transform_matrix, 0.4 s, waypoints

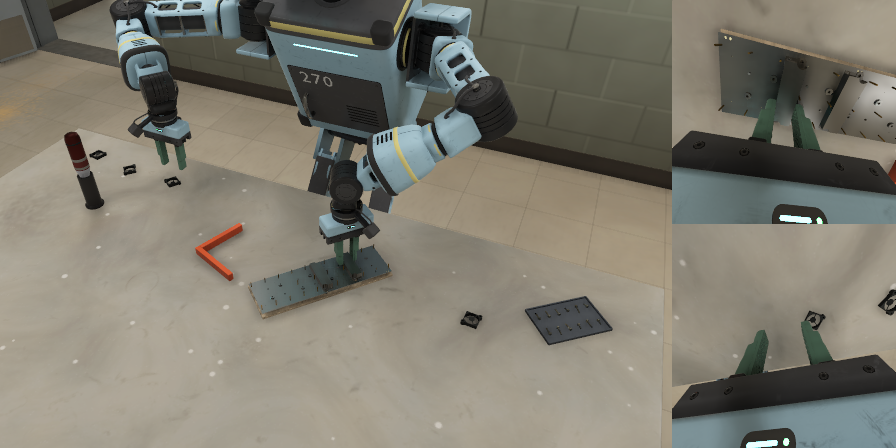R 403 -328 107, 0 0 -100, 0 -100 0, 45. L 475 198 35, 0 1 -100, 75 -66 0, 23. Base. Camera 1347 579 921, -70 -33 -64, -42 91 0
right matrix: 1.000 0.000 0.005 0.403 0.000 -1.000 -0.003 -0.328 0.005 0.003 -1.000 0.107; gripper: 0.045
left matrix: 0.657 0.754 0.004 0.475 0.754 -0.657 0.008 0.198 0.009 -0.003 -1.000 0.035; gripper: 0.023
base: 0.000 0.000 0.000

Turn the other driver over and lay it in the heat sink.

right matrix: 1.000 0.000 0.005 0.403 0.000 -1.000 -0.003 -0.328 0.004 0.003 -1.000 0.107
left matrix: 0.658 0.753 0.004 0.474 0.753 -0.658 0.009 0.197 0.010 -0.003 -1.000 0.032; gripper: 0.001
